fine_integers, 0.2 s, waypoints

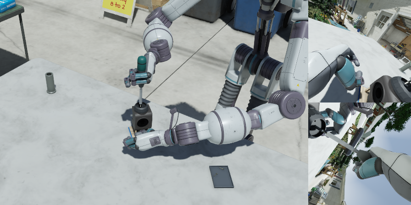R 756 -79 313, 97 -26 -2, 26 96 3, 0, tips 48 75 129, 29 48 84, 7 48 83. L 766 1 64, 1 -86 -51, -100 -2 2, 9, tips 24 -37 133, 26 -79 135, 8 -54 92. Base. Camera 1482 913 1112, -54 -59 -60, -76 64 5
75568,-7927,31320,2328,15727,-1832,0,4752,7471,12906,2936,4797,8379,715,4753,8306,76647,149,6401,16195,-15610,8944,861,2383,-3748,13329,2611,-7858,13519,840,-5440,9250,0,0,0

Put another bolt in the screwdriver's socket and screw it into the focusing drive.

75655,-7883,30882,2348,15816,-1818,0,4634,7762,12746,3038,5498,7279,679,5552,7307,76637,151,6409,16194,-15611,8946,922,2394,-3736,13360,2613,-7842,13519,848,-5453,9256,-1,-2,1
